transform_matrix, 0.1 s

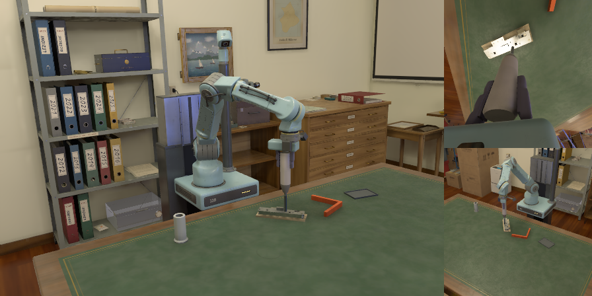R 611 42 212, -1 1 -100, 86 50 0, 37. Base. Camera 1635 -831 608, -84 49 -24, 51 86 -4
matrix: -0.505 0.863 -0.006 0.611 0.863 0.505 0.006 0.042 0.008 -0.002 -1.000 0.212; gripper: 0.037
base: 0.000 0.000 0.000

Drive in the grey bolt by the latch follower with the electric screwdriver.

matrix: -0.505 0.863 -0.008 0.611 0.863 0.505 0.005 0.043 0.009 -0.005 -1.000 0.210; gripper: 0.027
